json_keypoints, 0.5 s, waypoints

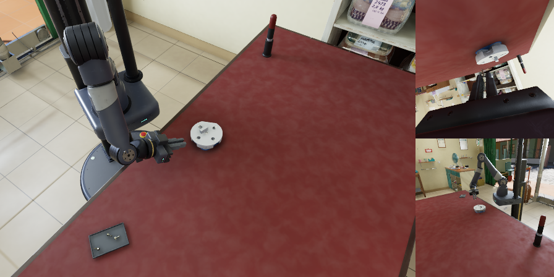R 424 132 96, 0 91 -42, -100 4 7, 8. Base. Camera 1037 -154 966, -52 34 -78, 54 84 0
{"arm": {"points": [423.3, 23.0, 146.3, 438.0, 131.4, 94.9, 409.7, 132.4, 96.8]}, "base": [0.0, 0.0, 0.000]}

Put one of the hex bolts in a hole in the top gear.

{"arm": {"points": [410.8, 92.4, 108.5, 408.9, 210.0, 82.5, 389.0, 207.8, 81.9]}, "base": [0.1, -0.1, 0.000]}
